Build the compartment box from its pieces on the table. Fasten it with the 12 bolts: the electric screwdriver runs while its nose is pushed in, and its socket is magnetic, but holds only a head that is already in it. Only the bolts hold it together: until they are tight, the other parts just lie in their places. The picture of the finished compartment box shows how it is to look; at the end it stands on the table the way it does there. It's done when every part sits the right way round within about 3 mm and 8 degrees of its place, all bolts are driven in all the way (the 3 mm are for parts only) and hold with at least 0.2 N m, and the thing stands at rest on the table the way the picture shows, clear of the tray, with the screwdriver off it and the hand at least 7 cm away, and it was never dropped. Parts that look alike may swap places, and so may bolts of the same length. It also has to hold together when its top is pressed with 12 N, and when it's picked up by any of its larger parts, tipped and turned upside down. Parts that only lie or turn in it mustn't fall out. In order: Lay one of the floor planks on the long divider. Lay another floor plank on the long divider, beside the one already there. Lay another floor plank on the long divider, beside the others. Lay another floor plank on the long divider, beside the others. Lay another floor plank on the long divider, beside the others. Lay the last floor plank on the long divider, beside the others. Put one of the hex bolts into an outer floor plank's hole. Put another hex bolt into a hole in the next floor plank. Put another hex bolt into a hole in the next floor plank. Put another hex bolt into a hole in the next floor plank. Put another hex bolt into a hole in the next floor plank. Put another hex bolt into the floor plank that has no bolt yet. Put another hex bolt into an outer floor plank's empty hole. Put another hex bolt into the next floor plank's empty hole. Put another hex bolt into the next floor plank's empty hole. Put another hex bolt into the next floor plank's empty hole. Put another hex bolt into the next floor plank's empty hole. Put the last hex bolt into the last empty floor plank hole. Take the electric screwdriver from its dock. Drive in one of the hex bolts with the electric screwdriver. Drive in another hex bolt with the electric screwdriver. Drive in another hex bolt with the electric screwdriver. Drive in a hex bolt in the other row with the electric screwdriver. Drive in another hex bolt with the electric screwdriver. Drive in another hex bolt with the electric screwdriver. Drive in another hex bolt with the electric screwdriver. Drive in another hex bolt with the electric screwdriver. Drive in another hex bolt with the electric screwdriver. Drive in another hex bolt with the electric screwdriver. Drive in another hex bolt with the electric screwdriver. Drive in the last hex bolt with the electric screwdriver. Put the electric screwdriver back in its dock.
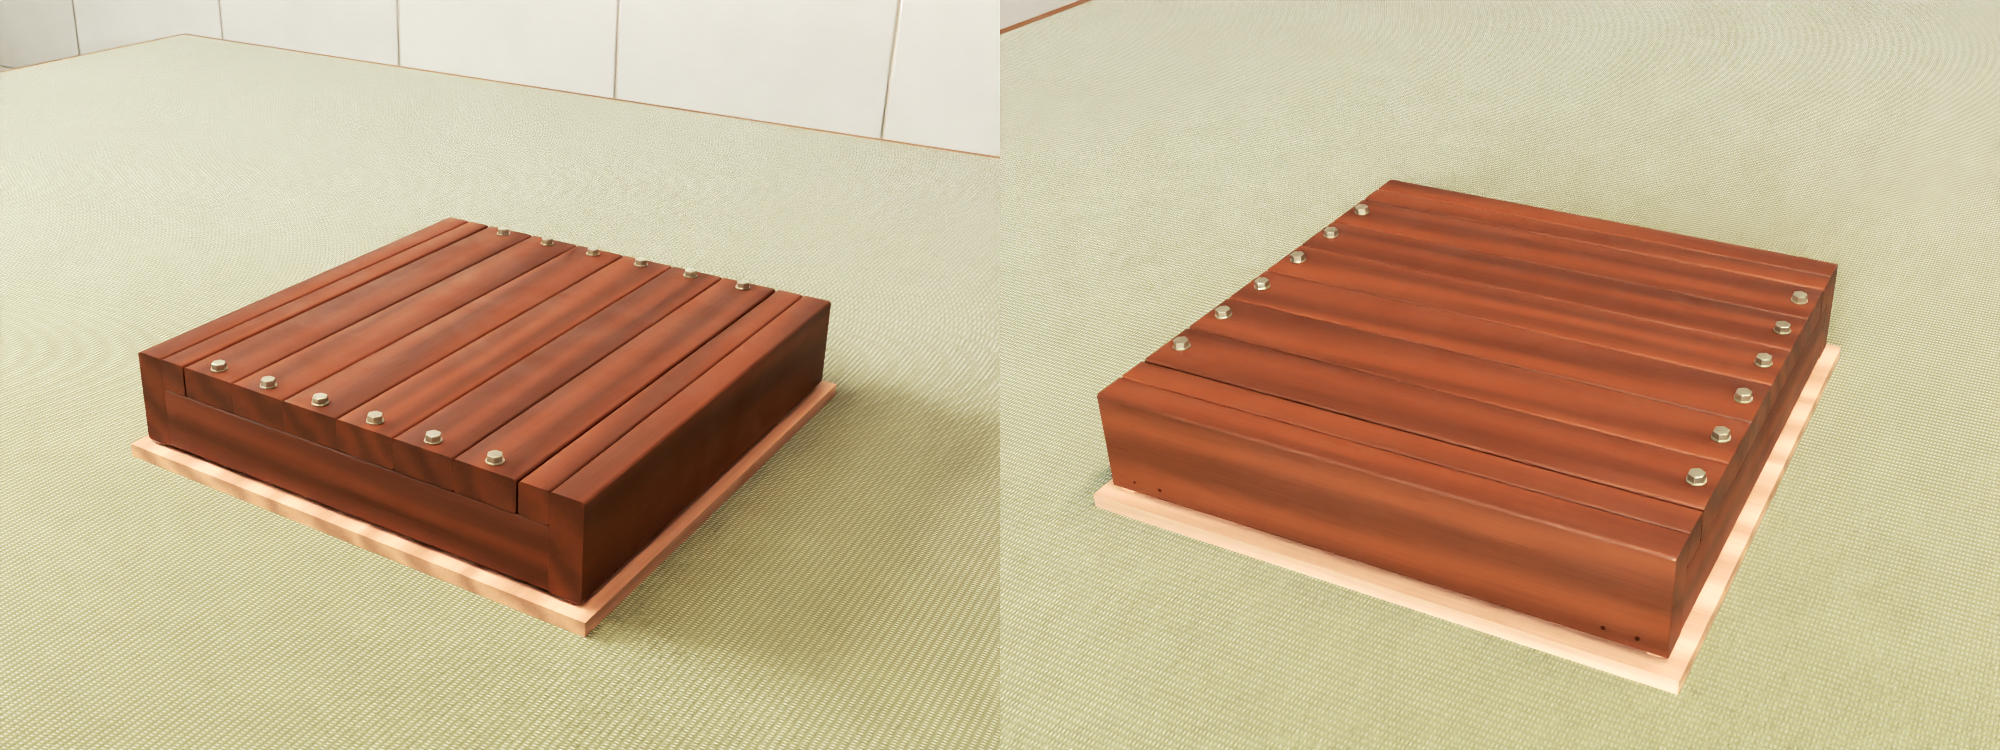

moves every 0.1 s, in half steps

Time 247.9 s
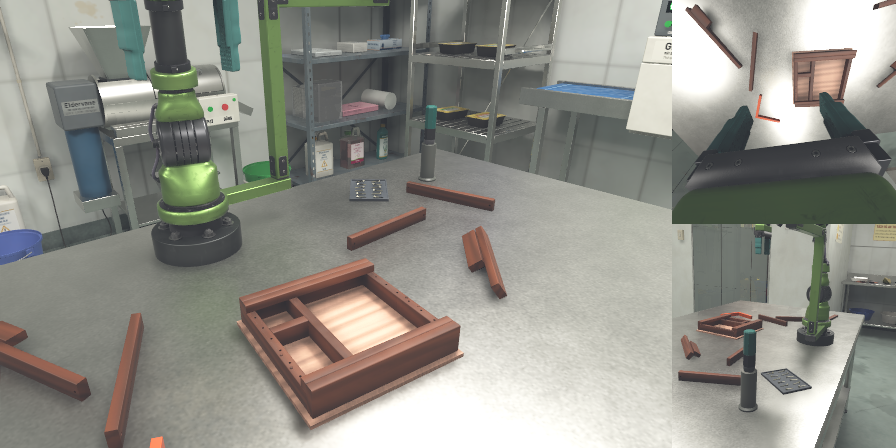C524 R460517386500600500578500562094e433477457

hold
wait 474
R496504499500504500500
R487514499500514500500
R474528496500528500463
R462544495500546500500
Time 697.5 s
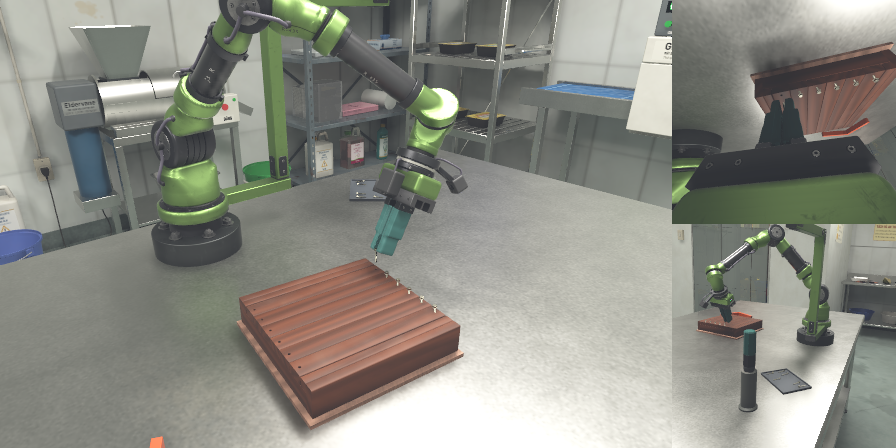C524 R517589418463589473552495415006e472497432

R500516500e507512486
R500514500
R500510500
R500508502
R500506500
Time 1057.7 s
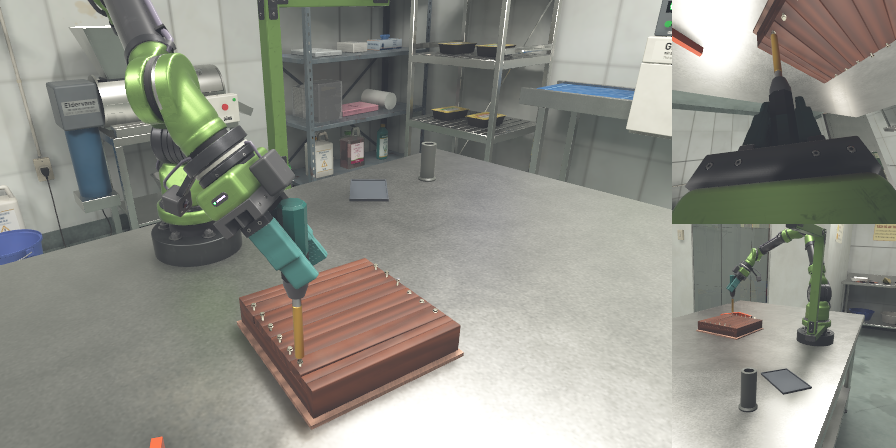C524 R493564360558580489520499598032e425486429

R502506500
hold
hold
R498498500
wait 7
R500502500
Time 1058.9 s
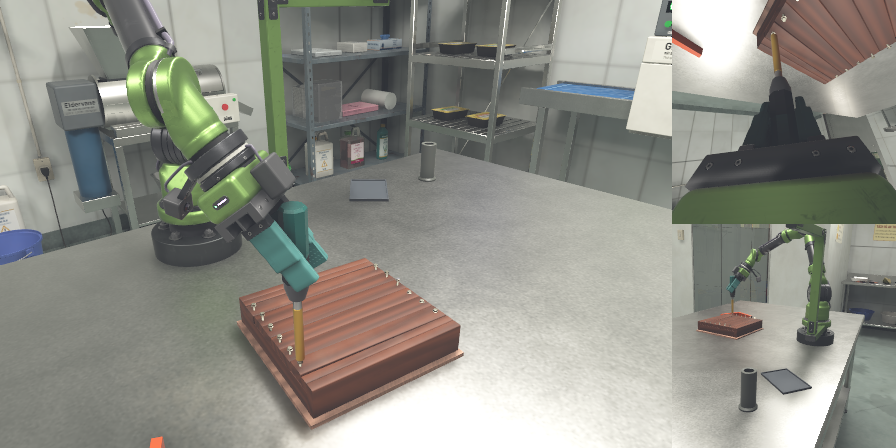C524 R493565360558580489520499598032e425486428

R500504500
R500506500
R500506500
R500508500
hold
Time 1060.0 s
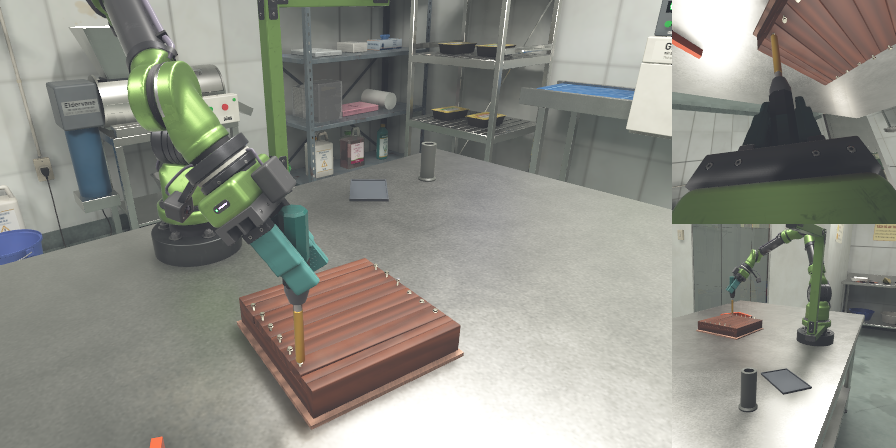C524 R494566360558580489520499598032e425487428

hold
hold
hold
hold
hold
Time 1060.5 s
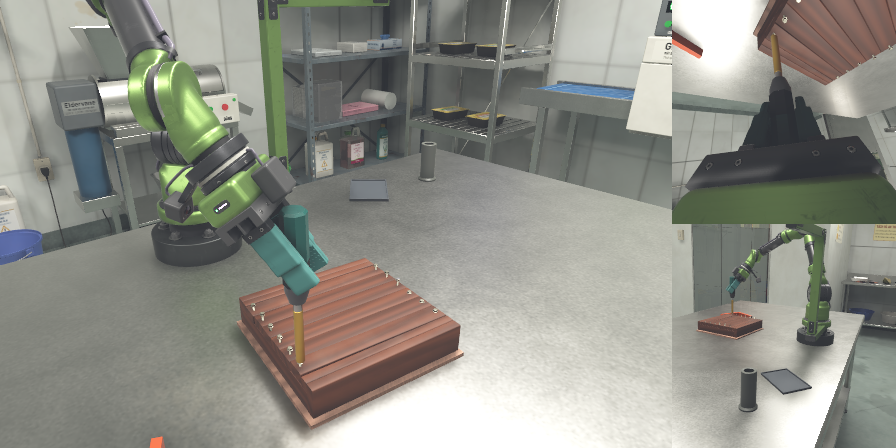C524 R494566360558580488520500598032e425487428

hold
Re508500500
R500508502
hold
hold
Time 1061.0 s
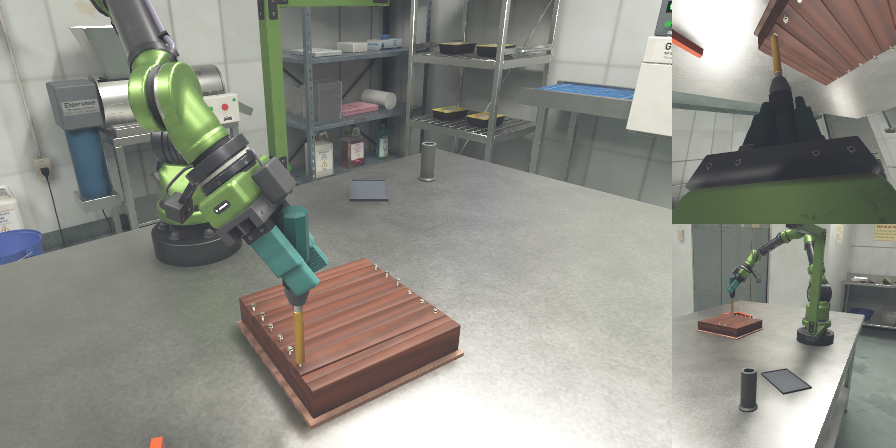C524 R494566360558580488520500598032e426486428

hold
hold
R500508502
hold
hold
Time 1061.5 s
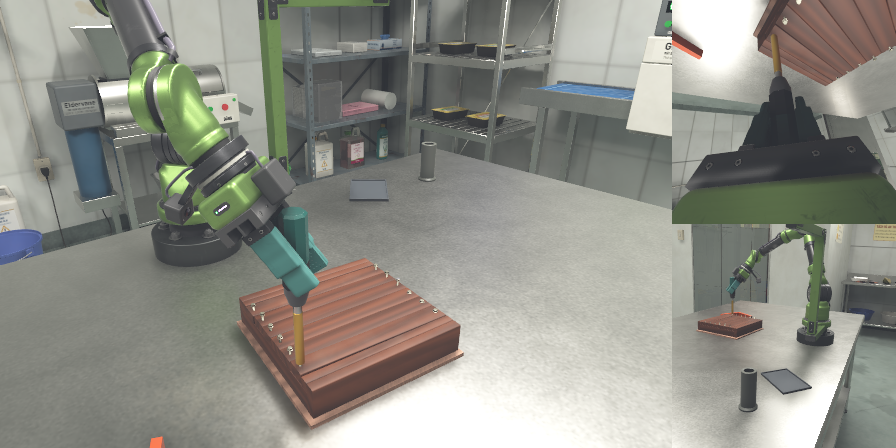C524 R493566360558580488520500598032e426486428

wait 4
R500508502
hold
R500508500
R500510500
hold
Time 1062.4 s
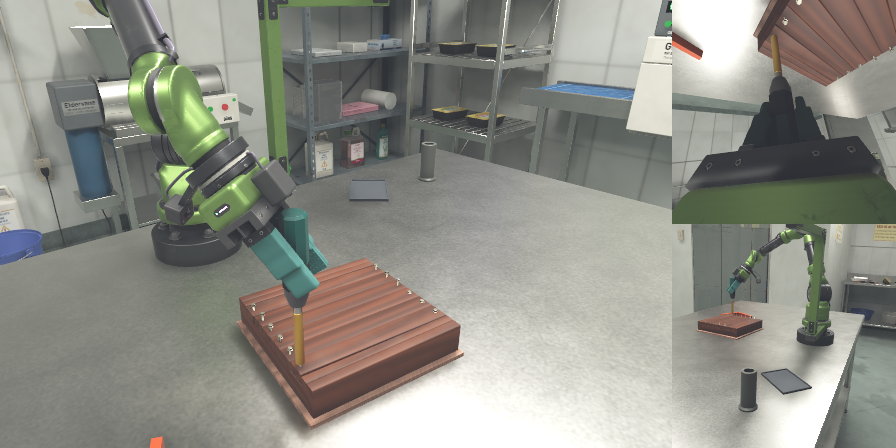C524 R493567360558580488520500598032e426486428

hold
R500508502
R500510502
hold
hold
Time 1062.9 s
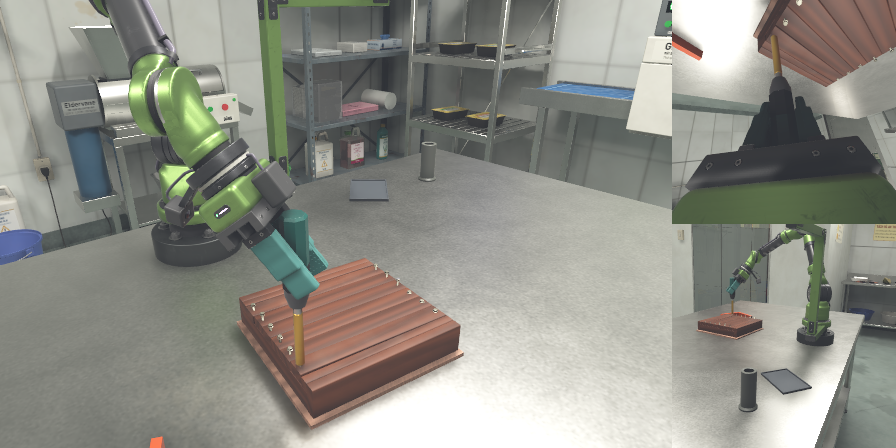C524 R493567360558580488520500598032e426486428

hold
hold
hold
hold
hold
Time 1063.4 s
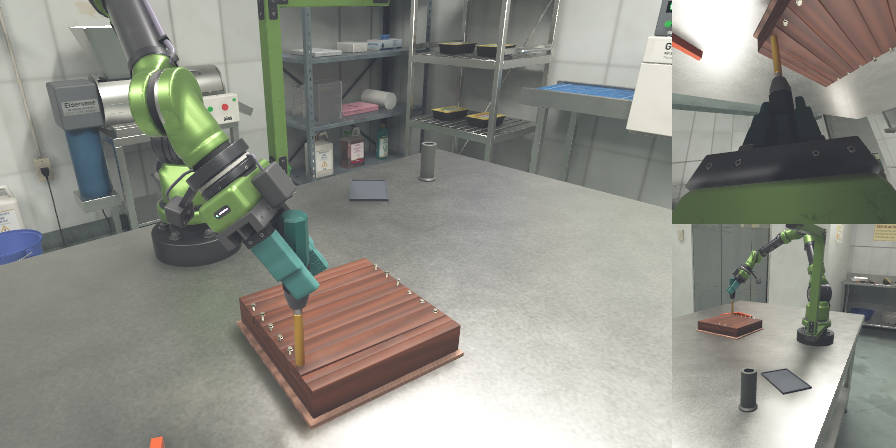C524 R493567360558580488520500598032e426486428

R500510502
hold
R500510502
hold
R500510500
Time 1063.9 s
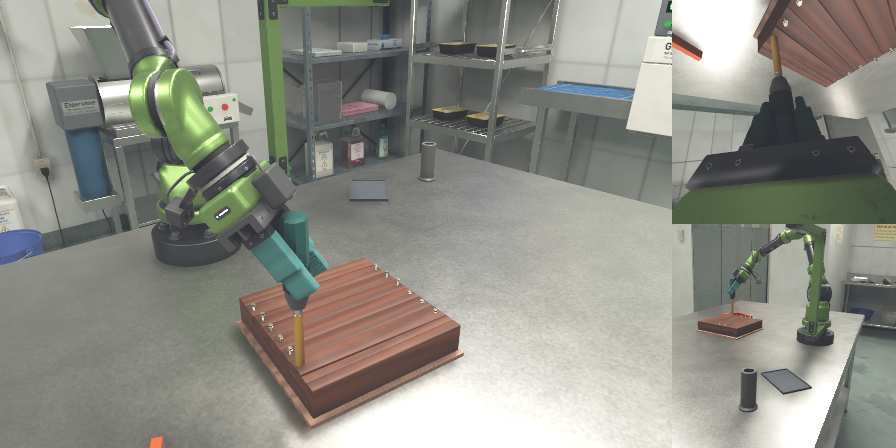C524 R493567360558580488520500598032e426487428

hold
R500510502
R500510502
hold
hold
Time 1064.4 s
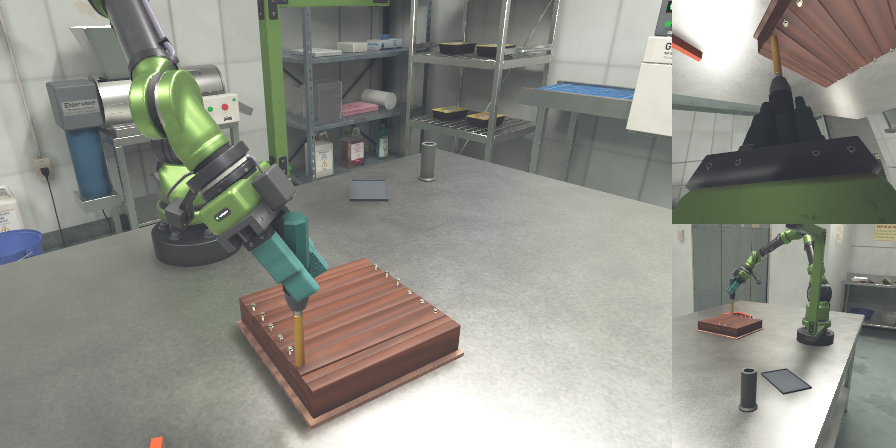C524 R493568360558580488520500598032e426487427

hold
hold
Re508500498
hold
R500510502
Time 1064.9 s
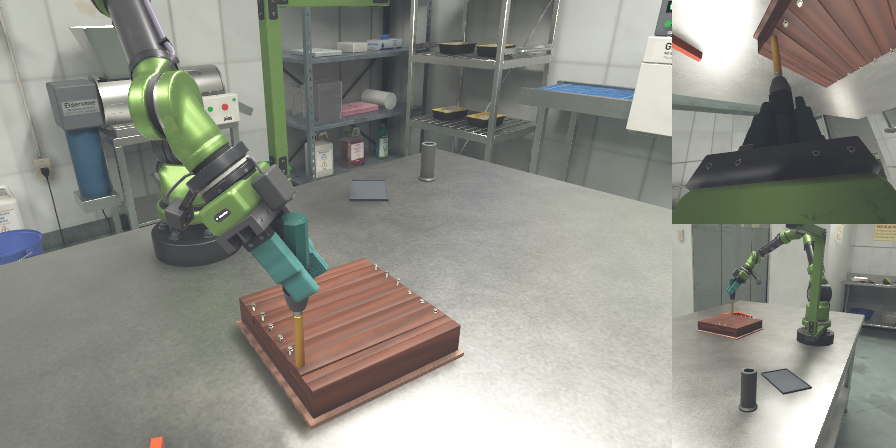C524 R493568360558580488520500598032e427486428

hold
hold
R500510502
hold
hold
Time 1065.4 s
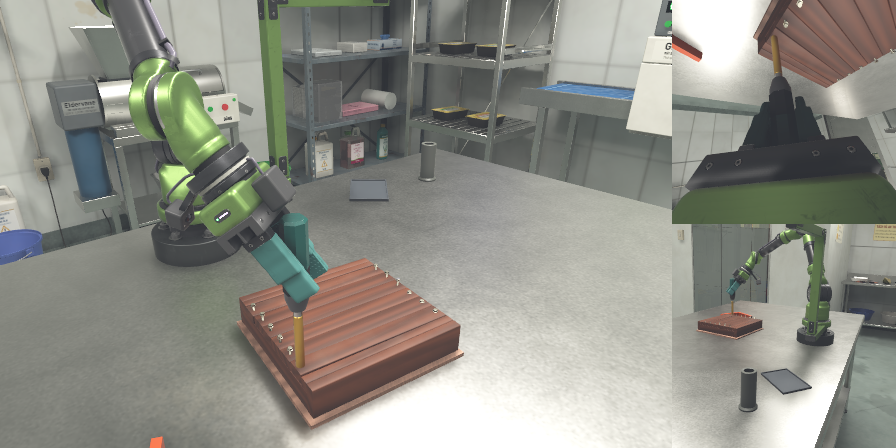C524 R493568360558580488520500598032e427486428

R500510502
hold
R500512502
R500510500
hold
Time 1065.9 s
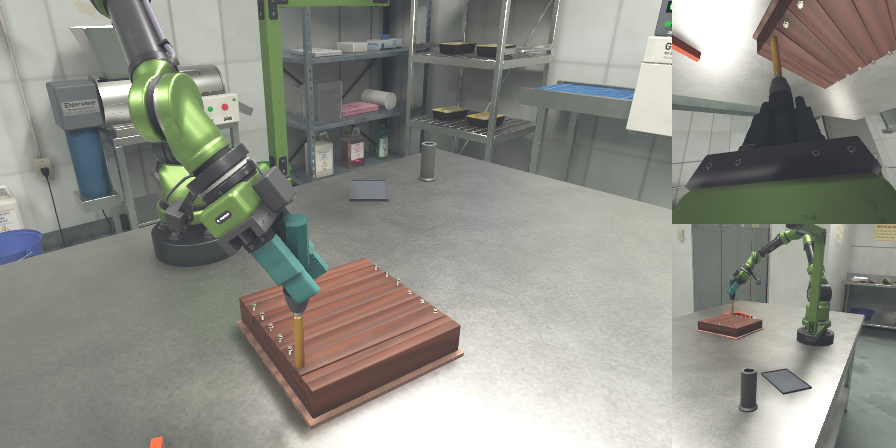C524 R493568360558580489519499598033e427487427

hold
hold
hold
hold
hold
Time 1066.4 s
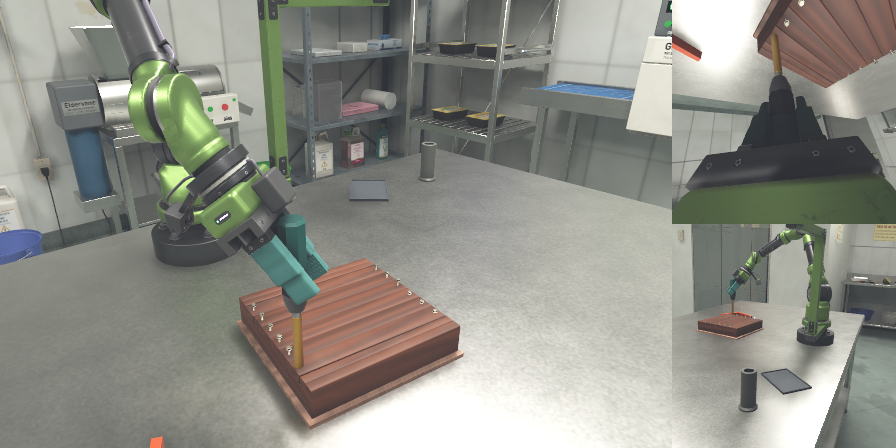C524 R494568360559580488519500598034e427487427

hold
R499512504
hold
R500508502
hold
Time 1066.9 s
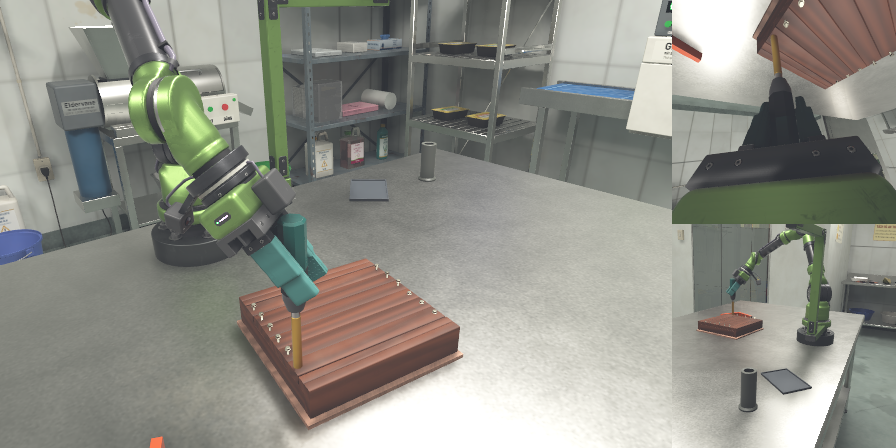C524 R493569360558580489519500598033e427487427

R502508501
R500512502
hold
hold
R500508502
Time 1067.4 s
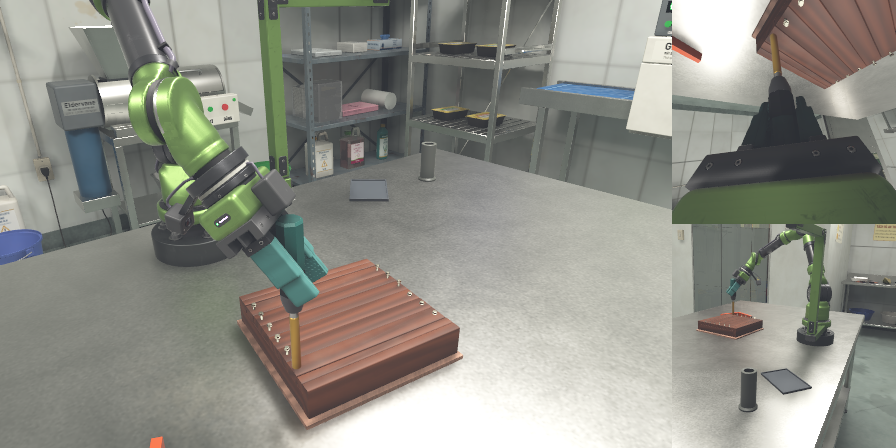C524 R493569360559580489520500598035e427487427

hold
hold
hold
R500510502
R500512502
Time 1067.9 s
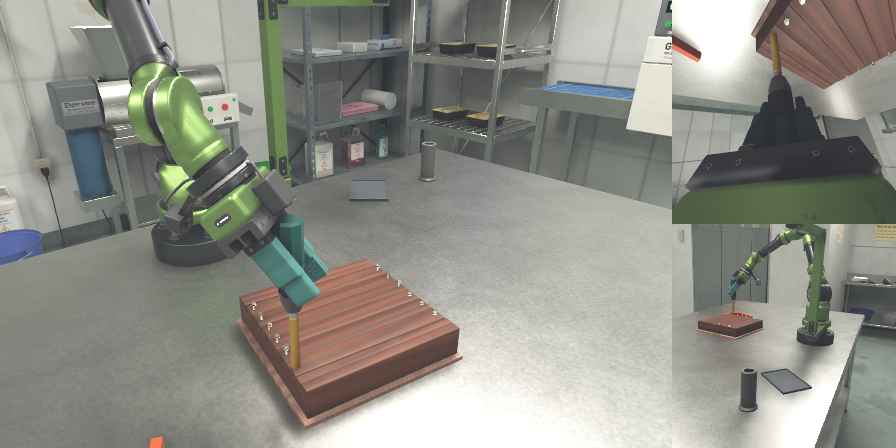C524 R493569360559580489519500598033e427487427

hold
hold
hold
hold
hold
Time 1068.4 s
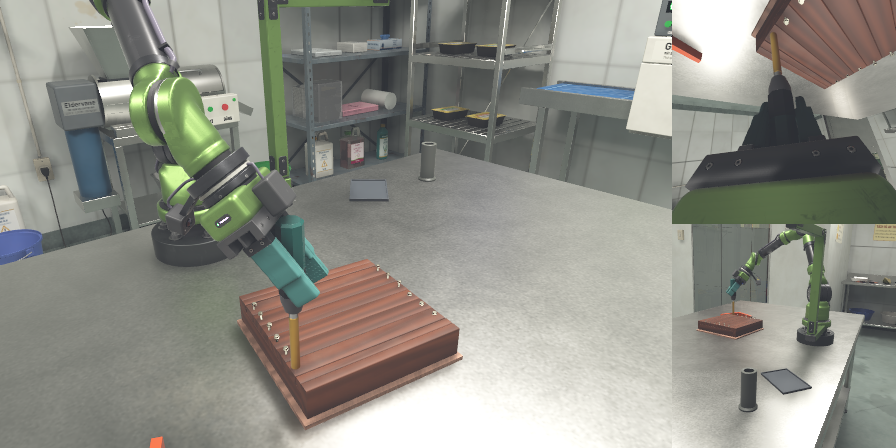C524 R494569360559580488520500598033e427487427

hold
hold
R500508502
R500504500
R500498500
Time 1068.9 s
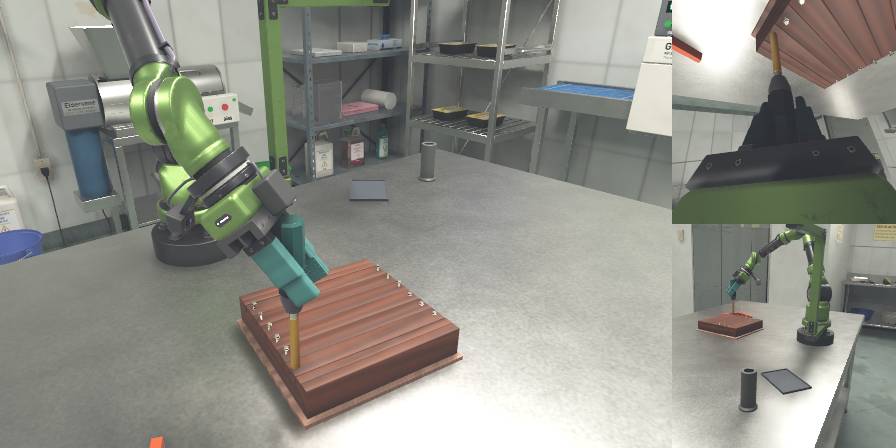C524 R494569360559580488520500598033e427487427

R500496500
R500494500
R500492500
hold
hold
